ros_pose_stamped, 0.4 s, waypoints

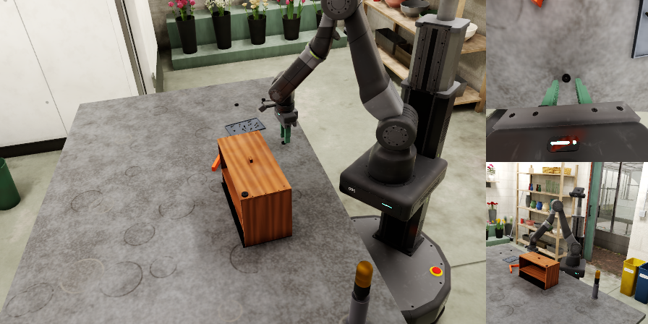R 143 -388 27, 0 -1 -100, -50 -86 1, 32. Base. Camera 1143 447 867, -55 -60 -59, -69 72 -8
pose: {position: {x: 0.1426, y: -0.3881, z: 0.0269}, orientation: {x: 0.965, y: -0.261, z: 0.004, w: 0.005}}
gripper: {position: 0.0324}
base: {forward: 0.0000, left: 0.0000, turn_left: 0.000}

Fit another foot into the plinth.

pose: {position: {x: 0.1455, y: -0.3893, z: 0.0106}, orientation: {x: 0.966, y: -0.260, z: 0.004, w: 0.005}}
